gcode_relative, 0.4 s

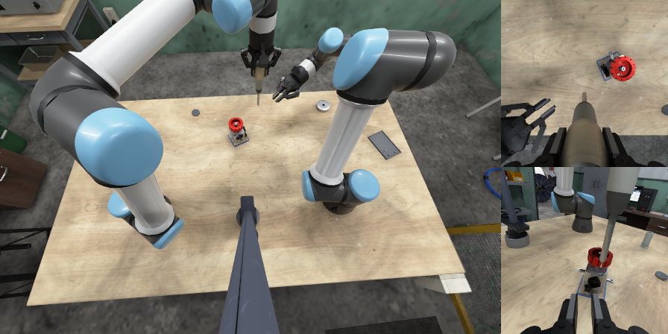R 507 -171 190, -54 77 -34, 79 61 12, 14. L 471 -74 362, 1 0 -100, 0 100 0, 37. Camera -102 -4 839, 38 -2 -92, -6 -100 0

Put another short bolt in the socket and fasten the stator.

T1 G91 G1 X-19.9 Y-11.5 Z0.2 A-12.4 B-16.2 C13.6 S14.0
T2 G91 G1 X-37.8 Y60.4 Z-15.2 A0.0 B0.0 C0.0 S27.8
